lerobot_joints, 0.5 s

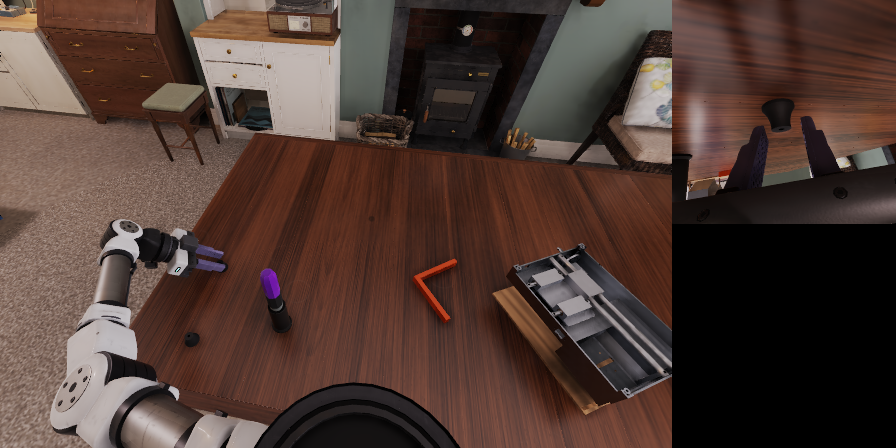R joints -85 66 82 54 69 86 -83, 666 399 31, 34 -62 -71, 87 49 -1, 34. Torso joints 678. Base. Head 10 48. Camera 248 13 707, 66 11 -74, 17 -99 0
{"j1.pos": -85.2, "j2.pos": 65.7, "j3.pos": 82.0, "j4.pos": 54.1, "j5.pos": 69.2, "j6.pos": 85.8, "j7.pos": -83.4, "grip.pos": 31, "t1.pos": 677.7, "forward.pos": 0.0, "left.pos": 0.0, "turn_left.pos": 0.0, "pan.pos": 9.7, "tilt.pos": 48.1}

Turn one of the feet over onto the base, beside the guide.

{"j1.pos": -85.2, "j2.pos": 65.7, "j3.pos": 82.0, "j4.pos": 54.1, "j5.pos": 69.2, "j6.pos": 85.8, "j7.pos": -83.4, "grip.pos": 8, "t1.pos": 677.7, "forward.pos": -0.1, "left.pos": -0.1, "turn_left.pos": 0.0, "pan.pos": 9.7, "tilt.pos": 48.1}
